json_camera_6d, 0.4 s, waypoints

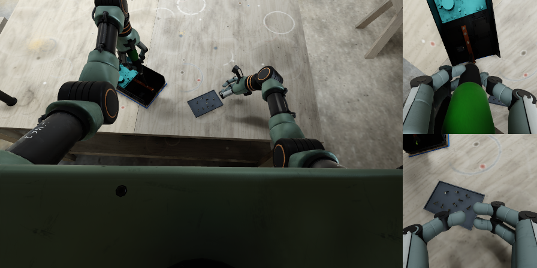R 96 -197 865, -60 -3 80, 60 -69 42, 9, tips 0 -14 129, 12 12 131, -12 12 131. L -255 -279 766, -2 37 93, 78 -58 25, 20, tips 0 21 145, 12 -14 146, -12 -17 146. Base. Camera 830, 0 -36 -93
{"right": {"position": [0.096, -0.197, 0.865], "rotation": [-0.537, -0.727, -0.428, 0.597, -0.686, 0.416], "gripper": 0.009, "thumb": [0.000, -0.014, 0.129], "index": [0.012, 0.012, 0.131], "middle": [-0.012, 0.012, 0.131]}, "left": {"position": [-0.255, -0.279, 0.766], "rotation": [-0.632, -0.725, 0.276, 0.775, -0.582, 0.247], "gripper": 0.020, "thumb": [0.000, 0.021, 0.145], "index": [0.012, -0.014, 0.146], "middle": [-0.012, -0.017, 0.146]}, "base": [0.000, 0.000, 0.000]}

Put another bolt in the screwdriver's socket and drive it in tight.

{"right": {"position": [0.096, -0.196, 0.865], "rotation": [-0.537, -0.727, -0.428, 0.597, -0.686, 0.416], "gripper": 0.009, "thumb": [0.000, -0.014, 0.129], "index": [0.012, 0.012, 0.131], "middle": [-0.012, 0.012, 0.130]}, "left": {"position": [-0.254, -0.278, 0.767], "rotation": [-0.632, -0.725, 0.276, 0.775, -0.582, 0.246], "gripper": 0.005, "thumb": [0.000, -0.009, 0.129], "index": [0.012, 0.009, 0.135], "middle": [-0.012, 0.011, 0.132]}, "base": [0.000, 0.000, 0.000]}
